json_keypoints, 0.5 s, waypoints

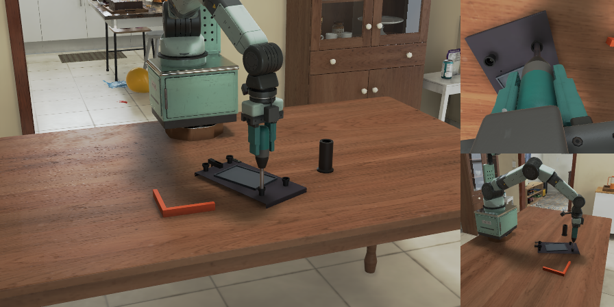R 588 16 143, 0 0 -100, 28 -96 0, 37. Camera 1975 -529 685, -89 30 -35, 32 95 -1
{"arm": {"points": [588.0, 16.3, 262.8, 580.3, 43.3, 142.7, 596.3, -11.1, 142.9]}}

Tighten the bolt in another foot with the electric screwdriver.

{"arm": {"points": [588.9, 14.5, 266.9, 586.2, 23.8, 146.8, 591.8, 4.6, 146.9]}}
